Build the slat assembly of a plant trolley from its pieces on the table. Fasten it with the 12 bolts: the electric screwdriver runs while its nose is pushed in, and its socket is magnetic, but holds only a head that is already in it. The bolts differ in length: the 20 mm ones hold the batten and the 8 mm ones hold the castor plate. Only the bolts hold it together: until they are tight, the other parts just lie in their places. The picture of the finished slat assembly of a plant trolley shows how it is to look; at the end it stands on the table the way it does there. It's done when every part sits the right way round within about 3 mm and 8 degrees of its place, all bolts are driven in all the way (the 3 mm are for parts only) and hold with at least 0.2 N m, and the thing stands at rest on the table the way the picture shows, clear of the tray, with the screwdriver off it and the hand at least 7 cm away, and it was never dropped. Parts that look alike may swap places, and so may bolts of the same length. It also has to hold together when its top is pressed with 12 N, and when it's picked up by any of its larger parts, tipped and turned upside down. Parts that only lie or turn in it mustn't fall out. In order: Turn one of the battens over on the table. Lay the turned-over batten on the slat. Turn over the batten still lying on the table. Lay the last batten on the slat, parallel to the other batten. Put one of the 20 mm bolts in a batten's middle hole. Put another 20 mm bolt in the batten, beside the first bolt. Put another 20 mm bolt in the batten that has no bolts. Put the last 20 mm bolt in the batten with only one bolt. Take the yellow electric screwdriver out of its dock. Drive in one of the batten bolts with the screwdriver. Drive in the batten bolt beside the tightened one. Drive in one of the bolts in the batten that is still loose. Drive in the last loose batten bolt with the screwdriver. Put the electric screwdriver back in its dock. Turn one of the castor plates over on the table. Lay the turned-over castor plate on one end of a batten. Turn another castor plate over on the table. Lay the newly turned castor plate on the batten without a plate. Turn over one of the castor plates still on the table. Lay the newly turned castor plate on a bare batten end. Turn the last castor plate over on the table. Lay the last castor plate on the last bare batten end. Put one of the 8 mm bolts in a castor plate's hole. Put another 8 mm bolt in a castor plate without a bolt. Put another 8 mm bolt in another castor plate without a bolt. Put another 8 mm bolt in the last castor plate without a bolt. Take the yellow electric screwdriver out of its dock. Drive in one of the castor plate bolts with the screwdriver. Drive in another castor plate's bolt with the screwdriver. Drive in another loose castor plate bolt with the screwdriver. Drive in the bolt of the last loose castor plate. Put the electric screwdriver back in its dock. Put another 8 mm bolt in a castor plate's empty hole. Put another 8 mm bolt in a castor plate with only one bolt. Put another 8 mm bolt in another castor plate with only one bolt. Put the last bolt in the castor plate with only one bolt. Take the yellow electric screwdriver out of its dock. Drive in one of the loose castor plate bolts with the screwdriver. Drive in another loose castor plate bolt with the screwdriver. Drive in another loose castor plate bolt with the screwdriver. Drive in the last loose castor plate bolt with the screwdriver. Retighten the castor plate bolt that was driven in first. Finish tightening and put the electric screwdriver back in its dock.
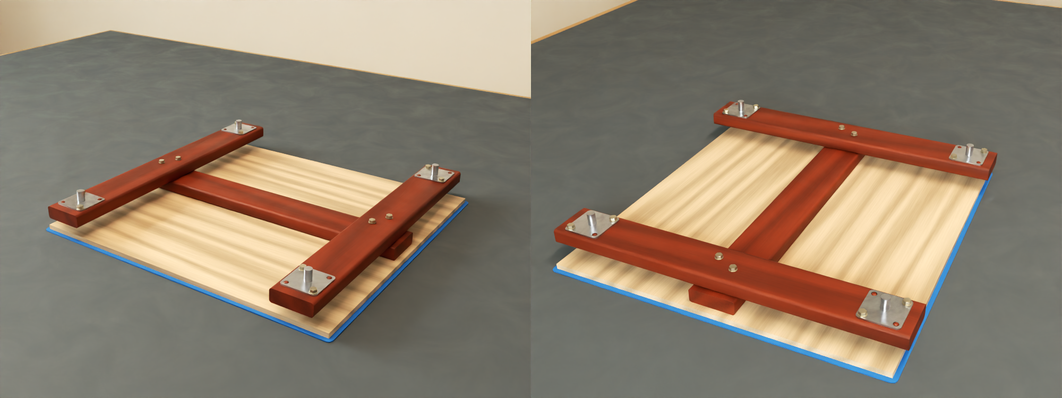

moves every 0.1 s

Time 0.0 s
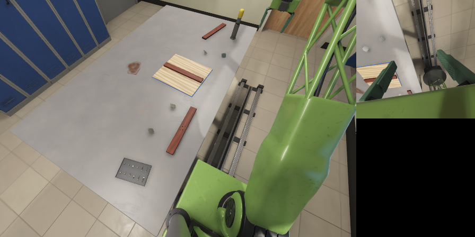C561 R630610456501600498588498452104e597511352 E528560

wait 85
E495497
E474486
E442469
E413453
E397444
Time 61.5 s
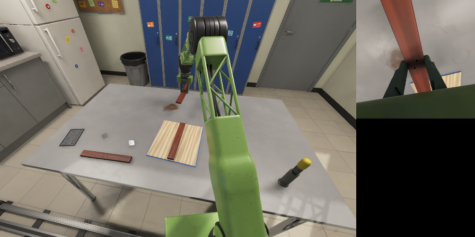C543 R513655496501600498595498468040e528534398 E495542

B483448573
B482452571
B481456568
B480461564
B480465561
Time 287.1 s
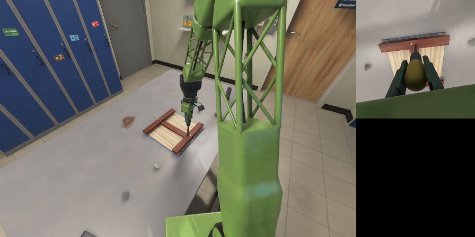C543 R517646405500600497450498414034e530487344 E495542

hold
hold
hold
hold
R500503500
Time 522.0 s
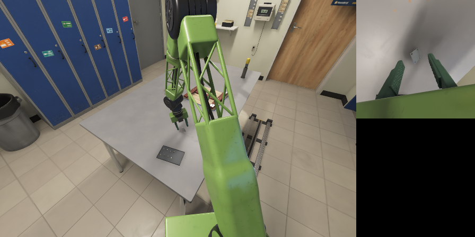C543 R509681423526596503592474530058e510515376 E495542

R500501500494472496500
R500501500494472496500
R500502500494472495500
R500501499493472495500
R500501500493472495500
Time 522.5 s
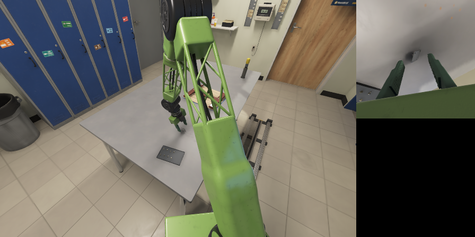C543 R509681422532595507559475577057e507516376 E495542

R500502501493473495500
R499502500492473495500
R499502500492473495500
R500502500492472495500
R500503500492472495500
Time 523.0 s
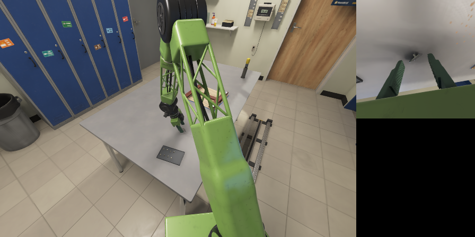C543 R510682422536593511508485599057e504517377 E495542

R499503500492474495500
R499503500492475494500
R500502500494480495500
R500502500496486497500
R500501500497493499500
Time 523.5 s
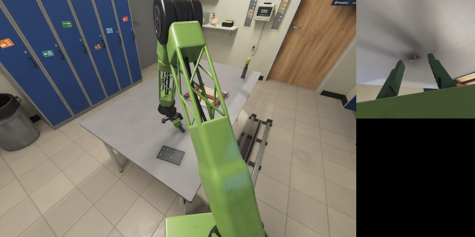C543 R509684423539591514471497596057e501519377 E495542

R500501500499498499500
hold
R500500500
hold
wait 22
R500501500500500500489
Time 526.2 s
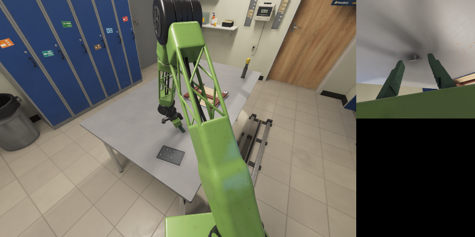C543 R510684423539591514470498595056e501519377 E495542

R500504500
R500508500500499501491
R501509500
R502508500500500500500
hold
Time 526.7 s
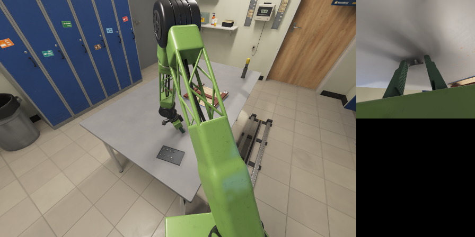C543 R510688423539591514469498595041e500522380 E495542

hold
hold
hold
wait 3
R500500500500500500490
hold
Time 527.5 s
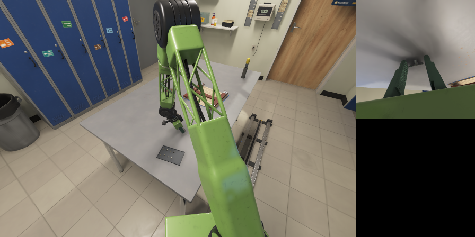C543 R510688423539591514469498595033e500522380 E495542

hold
hold
R500498500
R500492500
R501488500
R501487500
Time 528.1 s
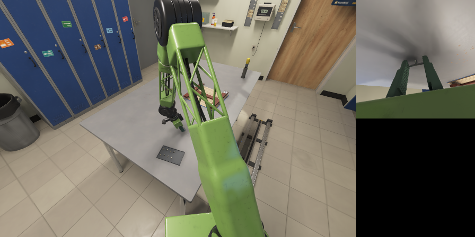C543 R510685423539591514469498595033e501520378 E495542

R500491500
hold
hold
hold
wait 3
R499498499498499504500
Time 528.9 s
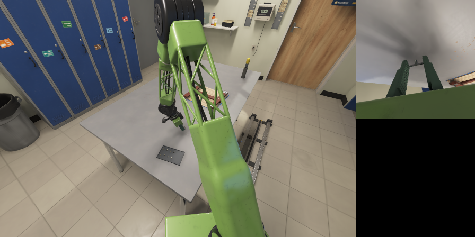C543 R510682423539591514469498595033e502518377 E495542

R498497498495497509500
R498496498494497511500
R496498498494497511500
R497498498494497511500
R497498498495497511500
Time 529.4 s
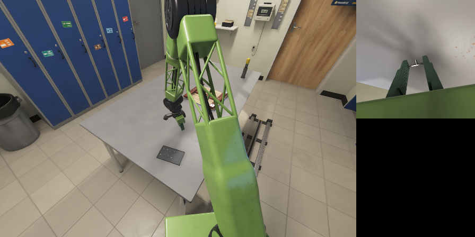C543 R509681422520598506464502593033e510514376 E495542

R498498498495497510500
R498498498495498509500
R498499499496498508500
R497499499496498508500
R497499498496498508500
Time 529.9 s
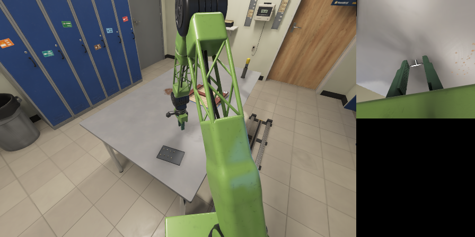C543 R508680421503600498459504591033e518513377 E495542

R498498498496498508500
R498499498495497510500
R497499498494497511500
R497499498494497512500
R496499497494496513500
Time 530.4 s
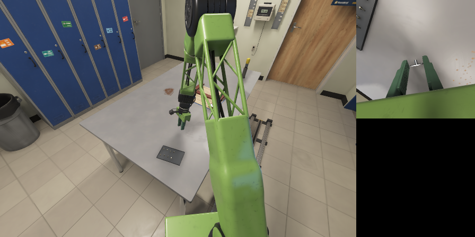C543 R506679420485598488454504589033e525514380 E495542

R496500496492495516500
R495500495489494520500
R495500495488494523500
R496501496489495522500
R497502496491496517500
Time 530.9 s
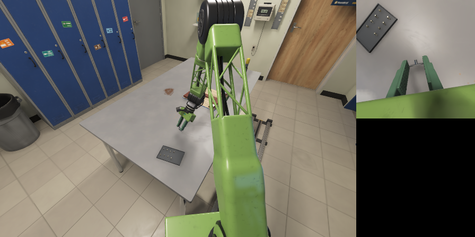C543 R504679418453582468444501583033e536524390 E495542

R498502497494497512500
R499501498497498507500
hold
R500500499
hold
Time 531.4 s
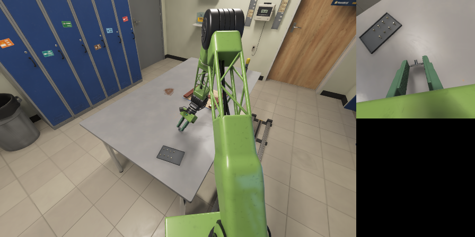C543 R503680417445574462442499581033e540528395 E495542

hold
R500501500
R501506500
R502509501
R503507503
R504504503
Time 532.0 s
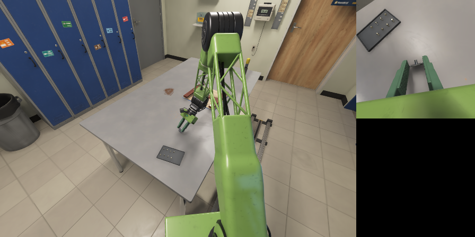C543 R504683418445574462441499581033e540531397 E495542

R505504504
R505504504
R505503504
R505503504
R505503504
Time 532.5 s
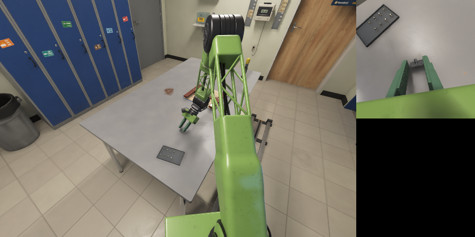C543 R507685420445574462441499581033e542533398 E495542

R505503504
R505504503
R504505503
R503506503
R503506503501500498500
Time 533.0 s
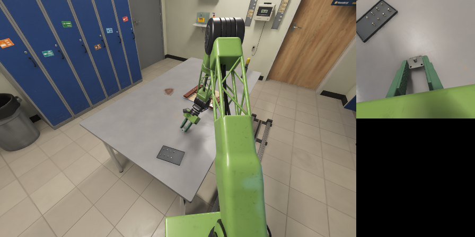C543 R510687422446575462441499581033e544535400 E495542

R502504502504500494500
R502502502507500491500
R502502502509500488500
R503503502510500486500
R503502502511500485500
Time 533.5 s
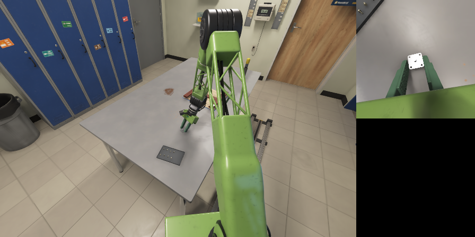C543 R511689423462589474441499581033e538529395 E495542

R503502502511500485500
R503503502510500485500
R503503502510500485500
R503502502511500486500
R503502502510500486500
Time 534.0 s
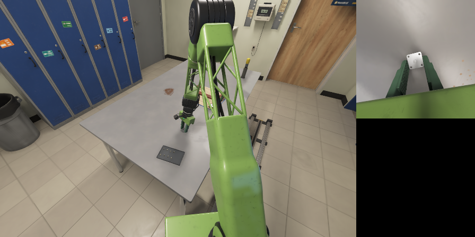C543 R512690423486599491441499581033e528521387 E495542

R502502502509500488500
R501502502507499491500
R501501501504500495500
R500501500501500498500
hold
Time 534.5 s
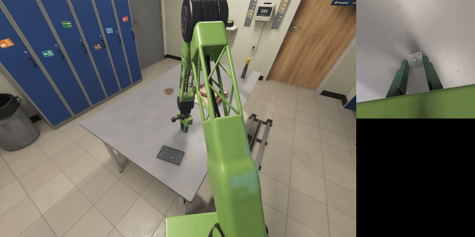C543 R513690424499600501441499580033e521520385 E495542

R500501500
hold
hold
R500501500500500500508
hold
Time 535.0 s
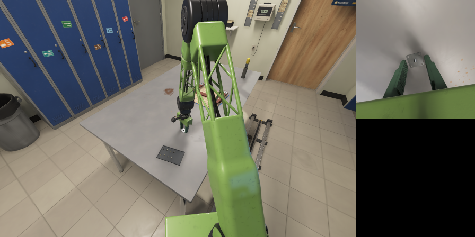C543 R513690424499600501441499580041e521520385 E495542

hold
hold
R500497500
R500489500
R500484500500505500500
R500487500500515500500
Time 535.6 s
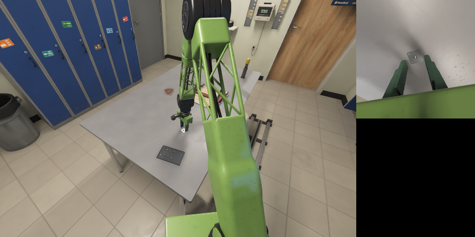C543 R513685424499600501446499584041e522517382 E495542

R500493500500523500505
R500497500500527500500
R500499500500528500500
R499499500500528500497
R499499499500528500500
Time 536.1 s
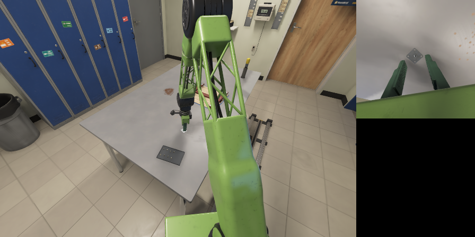C543 R512684424500600502495498600043e522515380 E495542

R500499500500528500500
R500499500500528500500
R500500500500528500500
R500500500500528500503
R500500500500528500500
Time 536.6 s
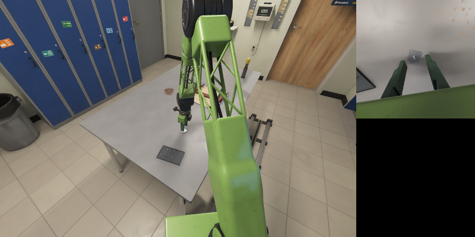C543 R512684424501600501548498587046e522515380 E495542

R499499499500528500500
R499499499500528500500
R500499500500528500500
R500499500500528500500
R500499500500528500500
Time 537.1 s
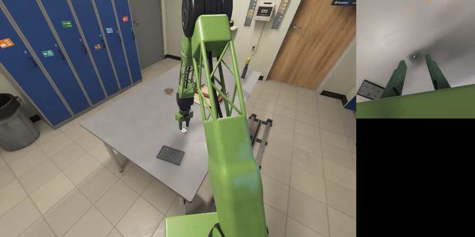C543 R511683424502600500587498549046e522515380 E495542

R500500500500528500503
R500500500500528500500
R500500500500528501500
R500499500500528501500
R500500500500528500500
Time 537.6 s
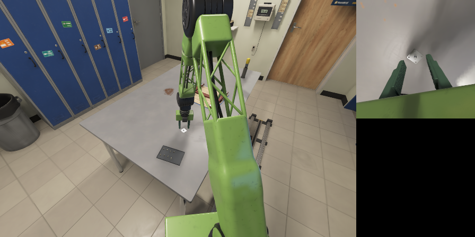C543 R511683424501600499600499496049e522515379 E495542

R499500499500528500500
R499500499500528500500
R500499500500528500503
R500499500500528500500
R500499500500528500504
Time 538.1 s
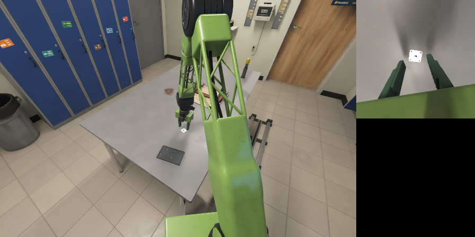C543 R511683424501600499583498445053e522514379 E495542

R499499499500527500500
R500499499500524500500
R500500500500518500500
R500500500500511500500
hold
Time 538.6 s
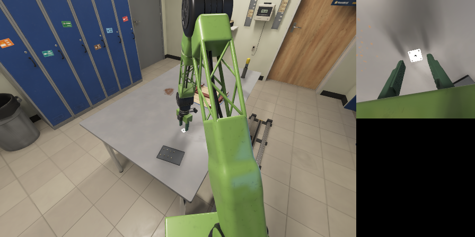C543 R511682424501600498560498420053e522514379 E495542

R500500500500501500500
hold
R500500500
hold
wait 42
R500500500500505500500
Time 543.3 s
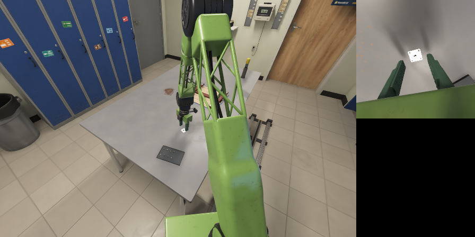C543 R511682424501600498558498419053e522514379 E495542

R500500500500511500500
R500500500500518500500
R500500500500525500500
R500500500500528500500
R500500500500529500500
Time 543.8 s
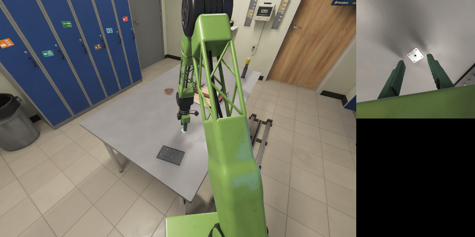C543 R511682424500600498519498402053e522514379 E495542

R500500501500529500500
R500500501500529500500
R500500500500529500500
R500500500500529500500
R500500500500530500500
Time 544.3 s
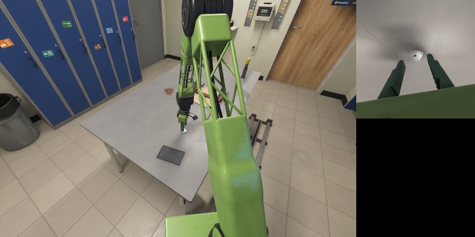C543 R512682425499600498463498407053e522514379 E495542

R500500500500530500500
R500500500500528500500
R500500501500527500500
R500500501500523500500
R500500500500517500500
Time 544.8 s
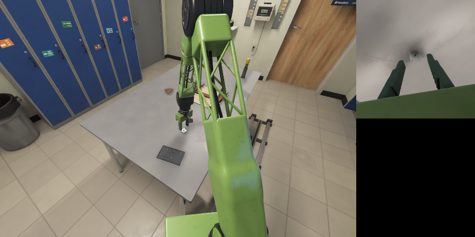C543 R512682425499600499423498436053e522514379 E495542

R500500500500509500500
R500500500500503500500
hold
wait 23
R500502500500500500475
R501509499
